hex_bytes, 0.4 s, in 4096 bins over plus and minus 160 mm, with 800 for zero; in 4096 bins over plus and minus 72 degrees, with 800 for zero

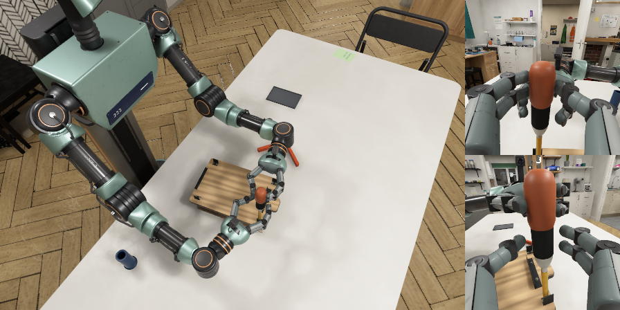R 37 870 398, 66 2 75, 75 -2 -66, 44, tips 0 -31 145, 12 30 147, -12 30 147. L 43 823 411, -37 -3 -93, -93 2 37, 28, tips 0 22 144, 12 -23 146, -12 -23 146. Base. Camera 1088, -4 83 56, 100 5 0

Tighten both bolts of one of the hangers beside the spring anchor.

7D8857813800814804A6B8008008008008008008008008007CC7A980A800800800E5A800800800800800800800800800800800800
